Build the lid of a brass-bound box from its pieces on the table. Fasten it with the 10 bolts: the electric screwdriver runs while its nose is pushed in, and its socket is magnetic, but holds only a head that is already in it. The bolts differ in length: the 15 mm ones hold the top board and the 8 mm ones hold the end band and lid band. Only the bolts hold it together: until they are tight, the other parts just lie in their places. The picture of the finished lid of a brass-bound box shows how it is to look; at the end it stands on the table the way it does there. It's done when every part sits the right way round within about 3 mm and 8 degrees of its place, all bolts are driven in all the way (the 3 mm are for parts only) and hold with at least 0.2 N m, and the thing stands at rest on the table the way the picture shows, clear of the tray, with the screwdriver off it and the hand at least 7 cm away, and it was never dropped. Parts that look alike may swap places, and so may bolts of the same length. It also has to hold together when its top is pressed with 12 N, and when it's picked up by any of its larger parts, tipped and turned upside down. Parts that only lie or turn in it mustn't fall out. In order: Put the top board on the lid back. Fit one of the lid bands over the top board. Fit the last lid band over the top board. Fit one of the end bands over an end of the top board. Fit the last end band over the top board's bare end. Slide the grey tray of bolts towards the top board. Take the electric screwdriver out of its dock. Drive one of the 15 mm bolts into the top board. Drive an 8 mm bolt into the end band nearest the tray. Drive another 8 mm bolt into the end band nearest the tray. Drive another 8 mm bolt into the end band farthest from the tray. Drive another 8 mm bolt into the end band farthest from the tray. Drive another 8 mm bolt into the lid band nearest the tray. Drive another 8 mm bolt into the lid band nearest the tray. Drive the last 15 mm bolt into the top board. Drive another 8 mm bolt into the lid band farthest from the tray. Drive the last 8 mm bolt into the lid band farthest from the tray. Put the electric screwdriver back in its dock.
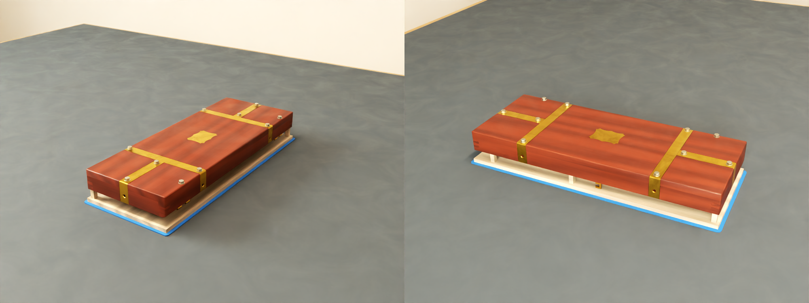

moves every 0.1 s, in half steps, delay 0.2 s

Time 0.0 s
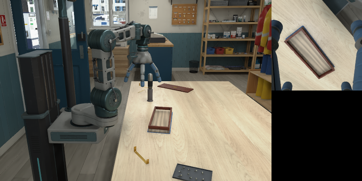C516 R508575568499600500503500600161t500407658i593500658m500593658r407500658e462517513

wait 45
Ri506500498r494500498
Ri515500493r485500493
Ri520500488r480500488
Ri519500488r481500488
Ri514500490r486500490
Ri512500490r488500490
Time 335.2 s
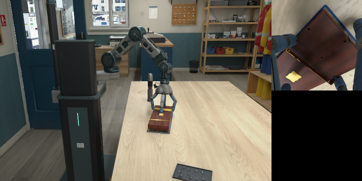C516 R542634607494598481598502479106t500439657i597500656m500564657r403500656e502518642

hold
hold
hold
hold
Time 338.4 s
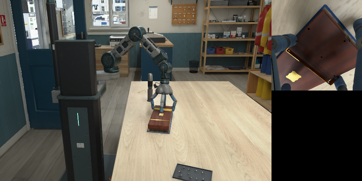C516 R542634607494598481598502479106t500439657i597500656m500564657r403500656e502518642

hold
hold
hold
hold
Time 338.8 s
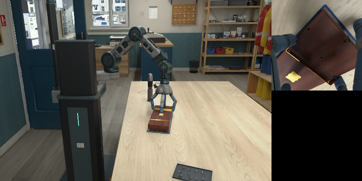C516 R542634607494598481598502479106t500439657i597500656m500564657r403500656e502518642

hold
hold
hold
hold
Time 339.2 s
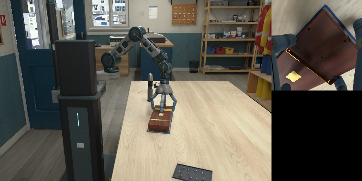C516 R542634607494598481598502479107t500439657i597500656m500564657r403500656e502518642

hold
hold
hold
hold
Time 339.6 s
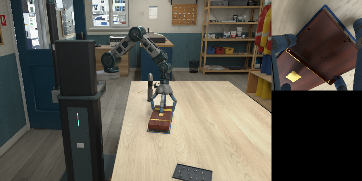C516 R542634607494598481598502479106t500439657i597500656m500564657r403500656e502518642

hold
hold
hold
hold
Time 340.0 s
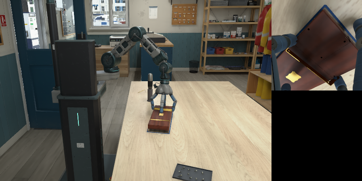C516 R542634607494598481598502479106t500439657i597500656m500564657r403500656e502518642

hold
hold
hold
hold
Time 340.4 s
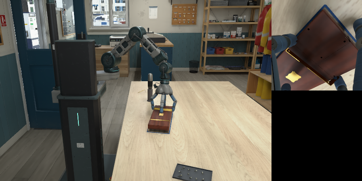C516 R542634607494598481598502479106t500439657i597500656m500564657r403500656e502518642

hold
hold
hold
hold
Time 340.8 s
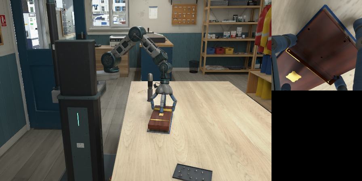C516 R542634607494598481598502479106t500439657i597500656m500564657r403500656e502518642

hold
hold
hold
hold
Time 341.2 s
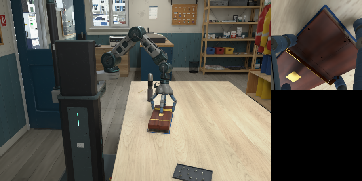C516 R542634607494598481598502479106t500439657i597500656m500564657r403500656e502518642

hold
hold
hold
hold
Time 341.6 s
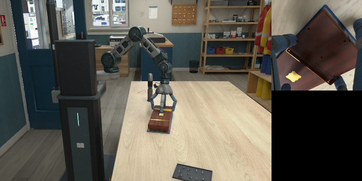C516 R542634607494598481598502479106t500439657i597500656m500564657r403500656e502518642

hold
hold
hold
hold
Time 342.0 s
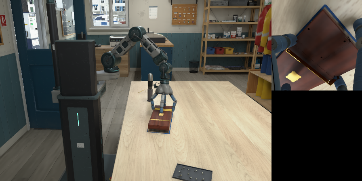C516 R542634607494598481598502479106t500439657i597500656m500564657r403500656e502518642

hold
hold
hold
hold
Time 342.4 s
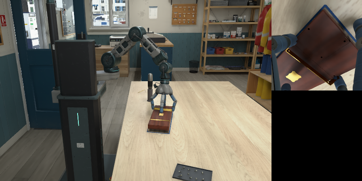C516 R542634607494598481598502479106t500439657i597500656m500564657r403500656e502518642

hold
hold
hold
hold
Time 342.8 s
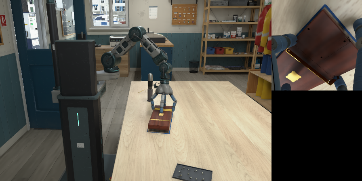C516 R542634607494598481598502479106t500439657i597500656m500564657r403500656e502518642

hold
hold
hold
hold
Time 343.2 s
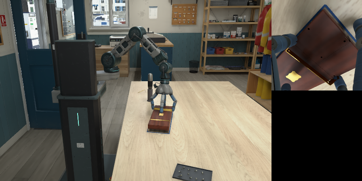C516 R542634607494598481598502479107t500439657i597500656m500564657r403500656e502518642

hold
hold
hold
hold
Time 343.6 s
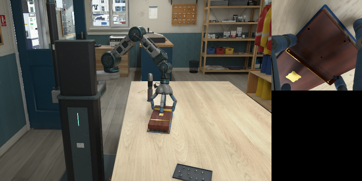C516 R542634607494598481598502479106t500439657i597500656m500564657r403500656e502518642

hold
hold
hold
hold
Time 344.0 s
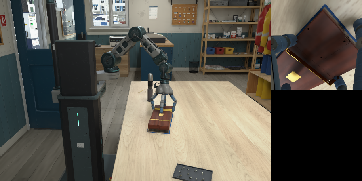C516 R542634607494598481598502479106t500439657i597500656m500564657r403500656e502518642

hold
hold
hold
hold
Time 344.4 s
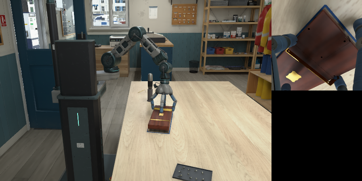C516 R542634607494598481598502479106t500439657i597500656m500564657r403500656e502518642

hold
hold
hold
hold
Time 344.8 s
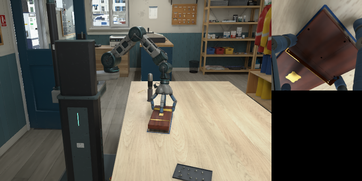C516 R542634607494598481598502479106t500439657i597500656m500564657r403500656e502518642

hold
hold
hold
hold
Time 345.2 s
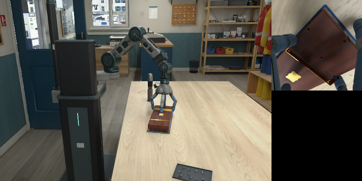C516 R542633607494598481598502479106t500439657i597500656m500564657r403500656e502518642

hold
hold
hold
hold
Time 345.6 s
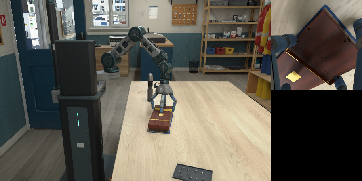C516 R542634607494598481598502479106t500439657i597500656m500564657r403500656e502518642

hold
Rt500507500i502500499m500486499r498500500
Rt500502500i505500498m500493500r495500498
Rt500498500i506500497m500501500r494500497
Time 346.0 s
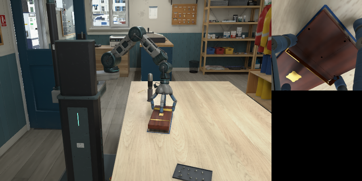C516 R542634607494598481598502479107t500439657i597500656m500564657r403500656e502518642

Rt500495500i506500497m500504500r495500497
Rt500488500i512500492m500511500r488500492
Ri514500491m500509500r486500491
Rt500494500i514500490m500505500r487500491
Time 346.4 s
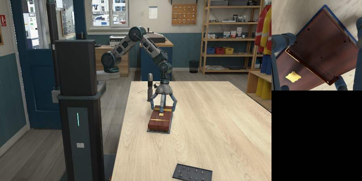C516 R542634607494598481598502479114t500434657i604500653m500567657r396500653e502518642

Ri511500491r490500492
Ri508500493r492500493
Rt500501500
Ri503500498
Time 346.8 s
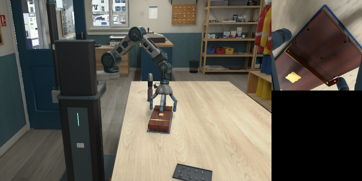C516 R542634607494598481598502479129t500426657i620500641m500574657r381500642e502518642

Rr498500499
hold
hold
hold
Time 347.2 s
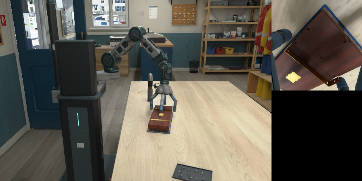C516 R542634607494598481598502479128t500427657i624500638m500574657r376500638e502518642

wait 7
R499494496
R499488493
R499484490
R499486490
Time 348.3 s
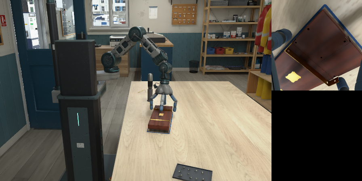C516 R542633606494598481598502479128t500427657i624500638m500574657r376500638e501518641

R499490493
hold
hold
hold
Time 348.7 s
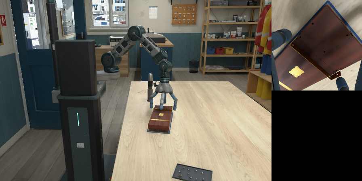C516 R542631605494598481598502479128t500427657i624500638m500574657r376500638e501517641

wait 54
R499502499
R500504497499500499500
R499504496
R499504496499498499500
R497502497
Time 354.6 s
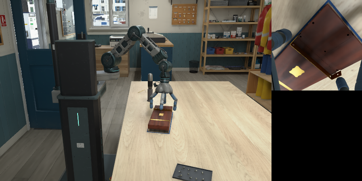C516 R542631604495598481598501479128t500427657i624500638m500574657r376500638e501517641

hold
hold
hold
hold
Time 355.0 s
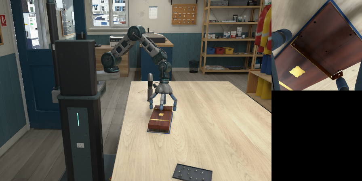C516 R542632604495598480598500480128t500427657i624500638m500574657r376500638e501517641

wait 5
Rt500505500m500496500
Rt500514500m500487500
Rt500514500m500487500
Rt500512500m500487500
Rt500501501m500497501
Rt500501501i497500503m500494501r503500503
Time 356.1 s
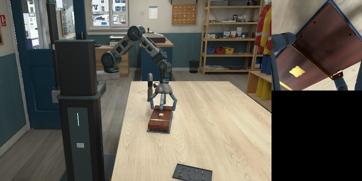C516 R542632604495598480598500480108t500438657i624500638m500565657r376500638e501517641

Rt500505500i494500505m500491500r506500505
Ri493500506r507500506
Ri494500505r506500505
Ri493500505r507500505
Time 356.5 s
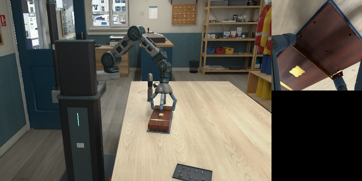C516 R542632604495598480598500480107t500438658i620500642m500564658r380500642e501517641

hold
Ri496500503r504500503
Ri495500503r505500503
hold
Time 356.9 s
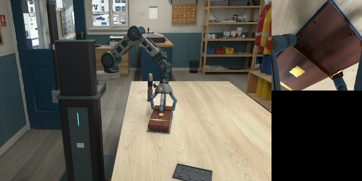C516 R542632604495598480598500480107t500438657i612500647m500564657r387500647e501517641

hold
Ri498500501r502500501
hold
hold
hold
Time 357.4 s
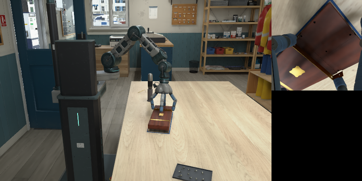C516 R542632604495598480598500480107t500438657i607500651m500564657r393500650e501517641

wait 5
R500492500
R500478500
R507472507501510499500
R518476519500526500500
R533484529500542500500
R545496543500558500500
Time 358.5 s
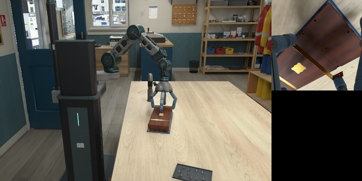C516 R543627605495598481597500474107t500438657i607500651m500564657r393500650e500516642

R551500549500568500500
R555500550500570500500
R548502543500562500500
R534508531500546500500
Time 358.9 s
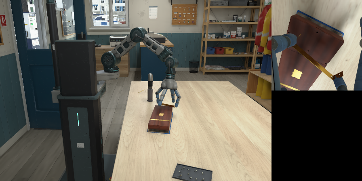C516 R552626614487598485577500436107t500438657i607500651m500564657r393500650e507523647

R519508518500526500500
R508504506501510499500
hold
hold
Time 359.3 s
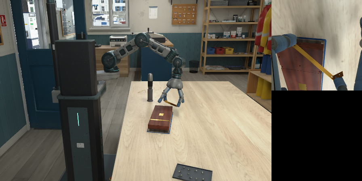C516 R559627620482598489555500416107t500438657i607500651m500564657r393500650e511529647

hold
hold
hold
hold
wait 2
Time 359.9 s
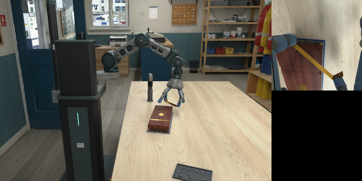C516 R559627620483598489555500416107t500438657i607500651m500564657r393500650e511529647

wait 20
R501510501
R503522503
R501526504
R500522503
R499518501
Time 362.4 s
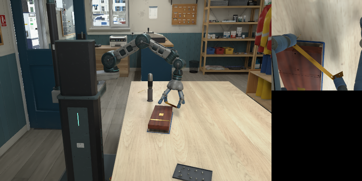C516 R559631620483598489555501416107t500438657i607500651m500564657r393500650e512531647

R496516498
R493516496
R492514494
R492512494
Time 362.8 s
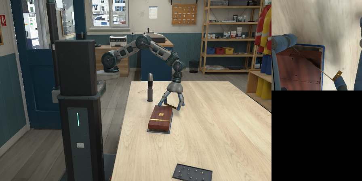C516 R558635620483598489555500416107t500438657i607500651m500565657r393500650e513532647

R493510496
R493506496
R493504496
R493502496
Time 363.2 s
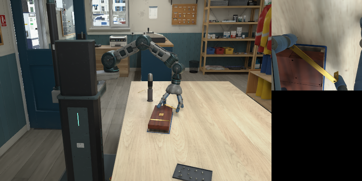C516 R557637619483598489555500416107t500438657i607500651m500564657r393500650e512532646

R492502494
R492502494
R492500494
R494500497
